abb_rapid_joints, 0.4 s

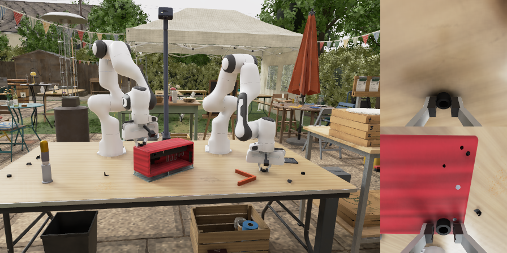R joints 16 -3 13 149 1 33 -9, 442 -149 930, 0 0 -100, 60 -80 0, 28. L joints -12 24 -6 147 16 9 -53, 461 518 778, 1 0 -100, -34 -94 0, 20. Camera 1767 -81 1281, -97 14 -19, 13 99 2
T_ROB_R: MoveAbsJ [16.0,-2.5,13.0,149.3,1.2,33.1,-8.7], vmax, fine, tool0;
T_ROB_R: g_MoveTo 28.2;
T_ROB_L: MoveAbsJ [-12.3,23.6,-5.9,147.5,15.9,9.2,-53.2], vmax, fine, tool0;
T_ROB_L: g_MoveTo 19.9;

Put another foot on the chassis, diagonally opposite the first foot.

T_ROB_R: MoveAbsJ [14.7,-10.0,10.6,150.7,3.0,39.1,-13.9], vmax, fine, tool0;
T_ROB_R: g_MoveTo 32.2;
T_ROB_L: MoveAbsJ [-5.2,15.9,-10.7,149.8,12.2,14.6,-45.9], vmax, fine, tool0;
T_ROB_L: g_MoveTo 17.0;
